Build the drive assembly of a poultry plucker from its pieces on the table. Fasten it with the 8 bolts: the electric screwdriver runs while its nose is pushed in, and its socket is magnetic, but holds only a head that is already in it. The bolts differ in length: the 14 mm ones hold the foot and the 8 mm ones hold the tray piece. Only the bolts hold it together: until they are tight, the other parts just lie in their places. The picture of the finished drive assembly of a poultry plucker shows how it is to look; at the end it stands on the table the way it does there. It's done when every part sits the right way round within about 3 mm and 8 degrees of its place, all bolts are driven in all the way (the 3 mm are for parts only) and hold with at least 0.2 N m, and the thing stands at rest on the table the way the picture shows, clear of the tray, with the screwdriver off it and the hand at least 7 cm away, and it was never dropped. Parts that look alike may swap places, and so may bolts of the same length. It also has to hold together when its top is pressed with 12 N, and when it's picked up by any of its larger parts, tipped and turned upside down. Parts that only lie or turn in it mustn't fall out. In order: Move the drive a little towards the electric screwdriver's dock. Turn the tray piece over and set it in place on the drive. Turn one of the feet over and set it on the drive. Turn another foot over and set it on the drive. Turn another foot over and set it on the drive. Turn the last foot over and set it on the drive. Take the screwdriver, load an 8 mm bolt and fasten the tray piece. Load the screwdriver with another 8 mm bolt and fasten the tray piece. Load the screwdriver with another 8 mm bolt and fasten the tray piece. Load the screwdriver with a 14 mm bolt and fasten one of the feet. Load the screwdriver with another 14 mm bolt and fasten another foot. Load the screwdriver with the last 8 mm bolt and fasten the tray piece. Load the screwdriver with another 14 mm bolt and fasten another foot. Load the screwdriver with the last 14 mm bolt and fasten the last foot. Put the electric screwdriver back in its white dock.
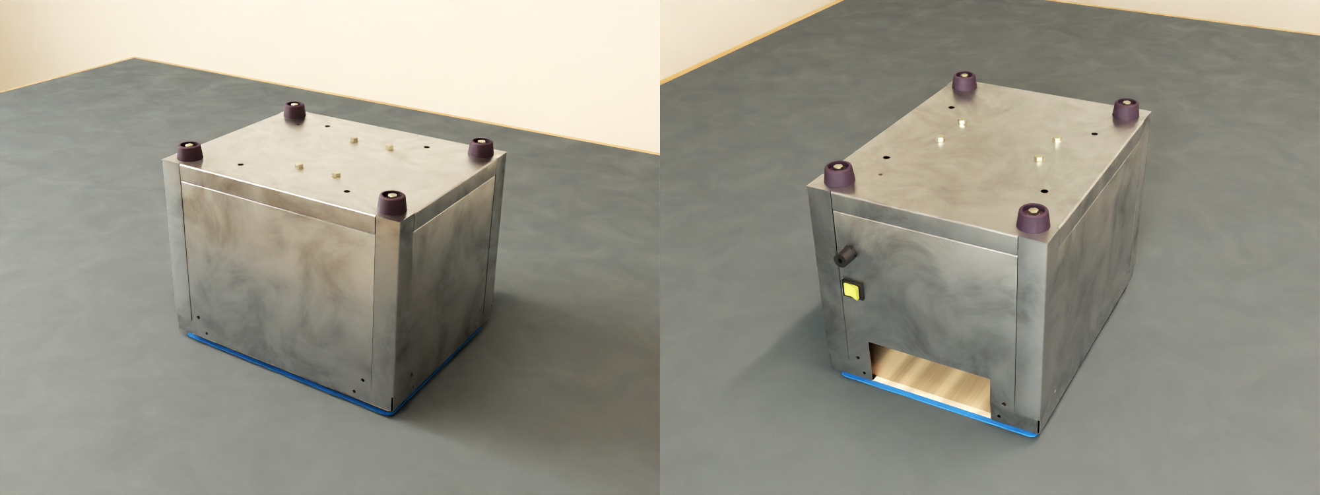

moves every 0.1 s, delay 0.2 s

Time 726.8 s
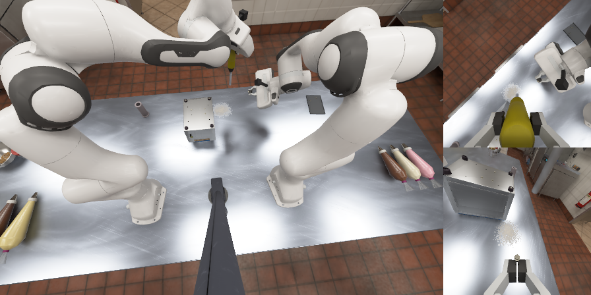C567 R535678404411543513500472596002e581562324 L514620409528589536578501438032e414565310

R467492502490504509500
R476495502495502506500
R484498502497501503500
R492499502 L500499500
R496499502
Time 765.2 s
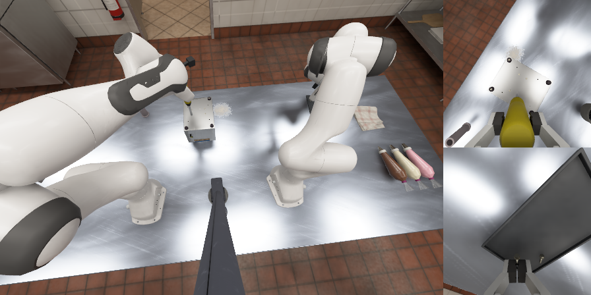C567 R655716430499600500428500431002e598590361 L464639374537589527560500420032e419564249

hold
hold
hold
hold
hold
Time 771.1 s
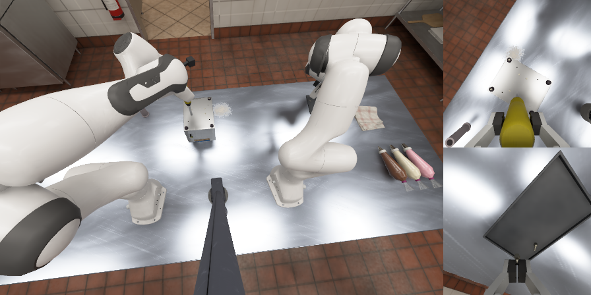C567 R653713429497600500425498434002e597588360 L464639374537589528560500420032e418564249

R455488491498523514500 L502490502500499501500
R449487490497525516500 L508484506500498501500
R445486489496526516500e489482482 L514481509501498500500
R443485489494526517500 L520483514500497500500
R445484489492525518500 L525486520500496500500
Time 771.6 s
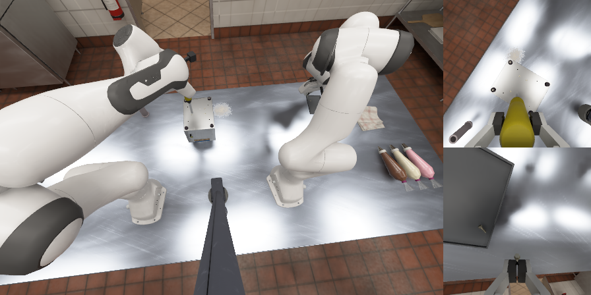C567 R628706424473596504407475473002e592578350 L467633376536589528561500421032e420564250

R448484489491524518500 L531488524500495500500
R447486489490524518500 L536487527501495500500
R447486489488523518500 L539486528501494499500
R448485489487522518500 L539486528501494499500
R448484490486521518500 L538487527501495499500
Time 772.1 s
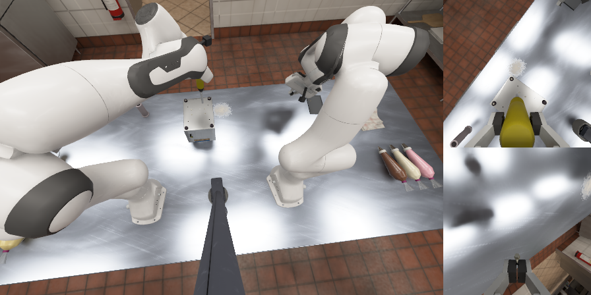C567 R602699419449586508416448518002e590572342 L482627388532590530567501426032e423561262

R448484491485520519500 L538488527501495499500
R448483492484519519500 L537490527501495499500
R449482492483518518500 L536490526501495499500
R450483491482516518500 L531491523501496499500
R450485491481515519500 L526493518501497498500
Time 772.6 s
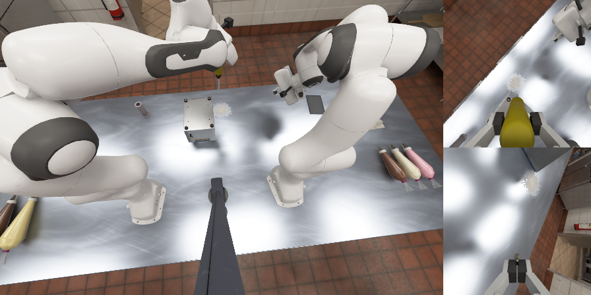C567 R572689414425566511455438564002e586566334 L503620403528589535576501435032e420560290

R449485490480515520500 L521497512500498498500e486509539
R447483490479514520500 L516501507500499499500
R447481491479512519500 L510502504
R447481492478510519500 L506503501
R449482492478509519500
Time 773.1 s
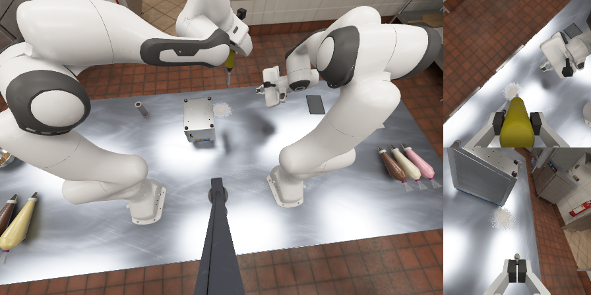C567 R547682409411544513492456590002e584565331 L513619409528589536578501438032e414564307

R452485492480508518500
R456488494483506516500
R462491496487504512500 L500499500
R471494498491502508500
R480497500495501505500
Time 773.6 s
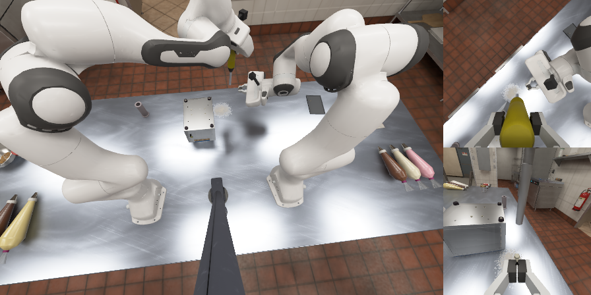C567 R522674406403520515514492599002e579565330 L514620409529589536578501437032e414564309

R488499501
R493500501
R496500500
hold
hold
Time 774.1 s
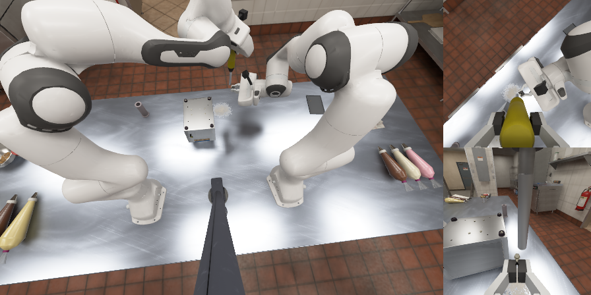C567 R514672406402515515515500599002e577566332 L514620409529589536578501437032e414564309

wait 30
R500500501
R499500503
R497500504
R495499505
R495498504
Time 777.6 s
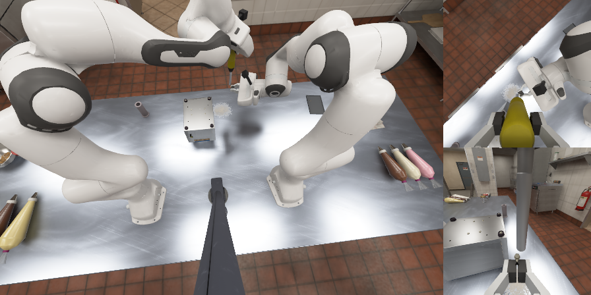C567 R513672407402515515515500599002e576566332 L514620409529589536578501437032e414564309

R498497503
R500496501
R501495500
R500494500 L500499500500499500500
R500493501
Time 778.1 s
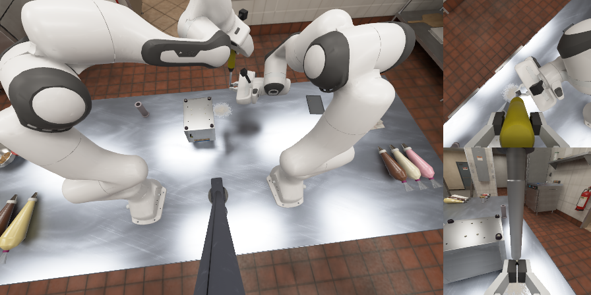C567 R512671408402516515515500599002e576566332 L514620409529589536578500437032e414564309

R500493501 L500502500500500500500
R499494500
hold
R499496500
hold
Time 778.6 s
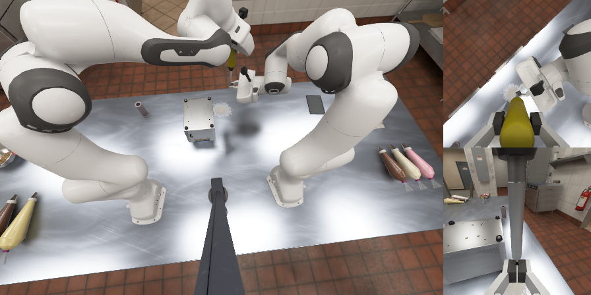C567 R512669408402516515515500599001e577565330 L514619409528589537578501438032e414564308

R500498500
R499500499
R499501499
R500502500
hold
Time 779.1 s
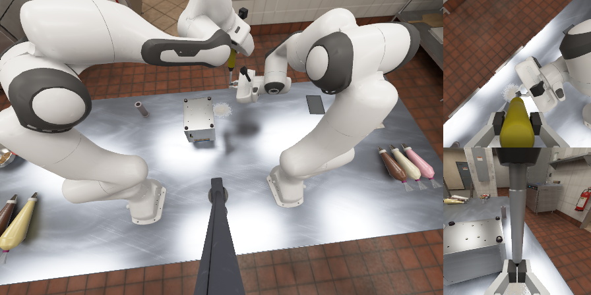C567 R512669408402516515515500599001e576565330 L514619409528589536578501438032e414564309

hold
hold
hold
hold
hold
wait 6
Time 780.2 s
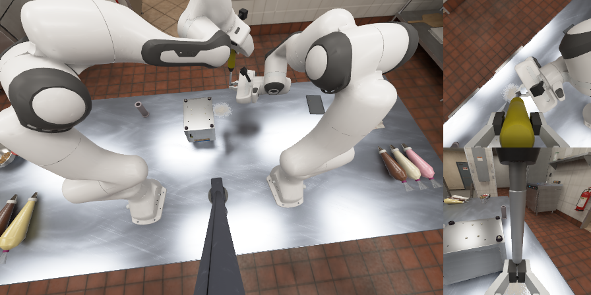C567 R512670408402516515515500599001e576565331 L514620409529589537578501438032e414564309

hold
hold
hold
hold
hold
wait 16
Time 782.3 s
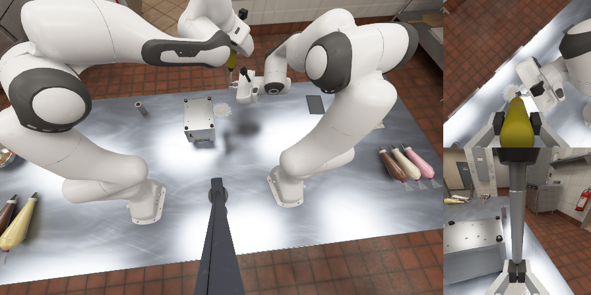C567 R512670408402516515515500599001e576565331 L514620409529589537578501438032e414564309

hold
hold
hold
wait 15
R500500500
hold
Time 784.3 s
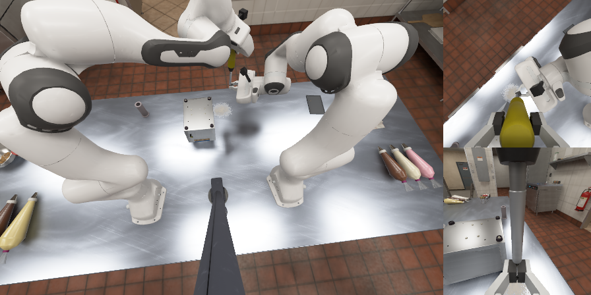C567 R512670408402515515515500599001e576565331 L514620409529589537578501438032e414564309

R500501500
R500501500500500500514
R500502500500500500511
R501502500
R502502500
R506501499 L500498500
R511501499500500499500 L500497499
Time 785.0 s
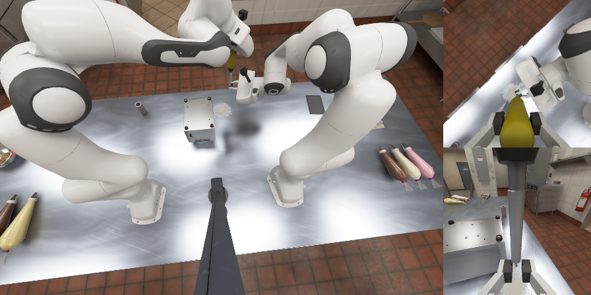C567 R512670408402515515515499599012e576566332 L514620409528589536578500438032e414564309

R518502499503499497500 L500496498
R525504499507498494500 L500495496
R533507500511497491500 L500496491500501500500
R540510503515496488500 L499497483500503500500
R544512504519493485500 L498499474500504501500
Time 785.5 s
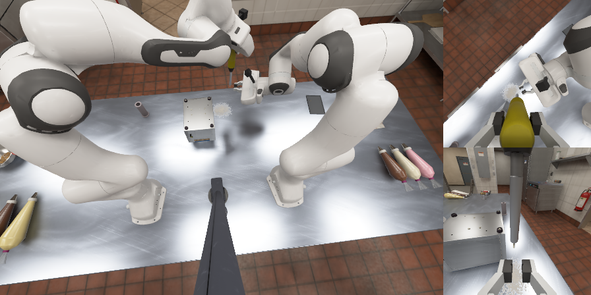C567 R519671407403519515514494599012e578565330 L514619408529589536578500438032e414564308

R547513505521492482500 L498503466500504501500
R549515506522490481500 L499506459500504501500
R549515507522489480500 L500507455500505501500
R550515507521487480500 L499505453500505501500
R551514507520486481500 L497503452500505501500
